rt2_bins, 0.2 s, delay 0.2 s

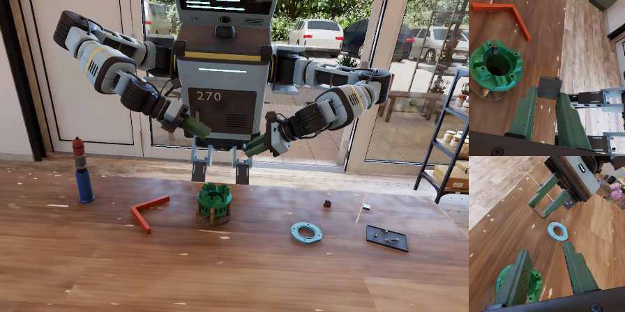R 465 -29 280, -5 87 -49, 73 37 57, 37. L 432 109 221, -26 -75 -61, -94 4 35, 22. Base. Camera 1282 64 609, -90 0 -44, -3 100 5

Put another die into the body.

0 125 142 127 106 170 105 170 128 128 128 128 128 128 252 128 128 128
